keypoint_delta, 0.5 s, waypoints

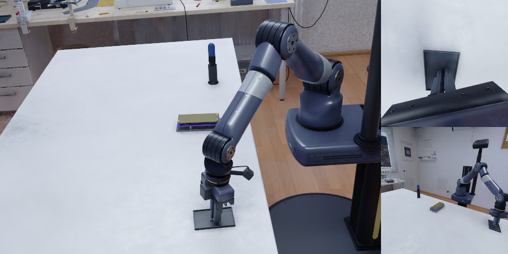R 4 882 993, -9 100 -4, 41 0 -91, 6. Base. Camera 900, -4 51 86, 100 8 0

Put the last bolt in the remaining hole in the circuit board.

R453451635570499478544496486 B500500500
